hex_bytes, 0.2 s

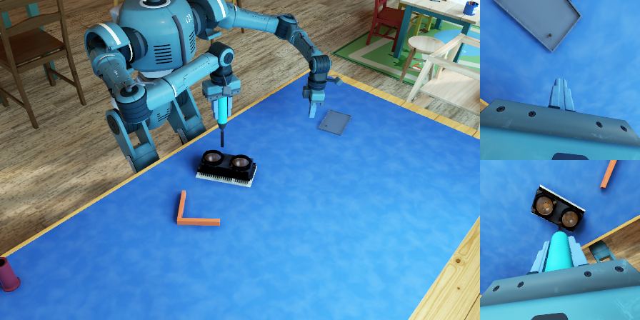R -46 828 1197, 0 100 -1, -90 0 -43, 34. L 286 965 1399, -2 100 -1, 2 -1 -100, 0. Base. Camera 1056, 1 65 76, 100 -2 0

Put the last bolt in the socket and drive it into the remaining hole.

800800800800800800FFF8C875385182280EAA8FFF800800800
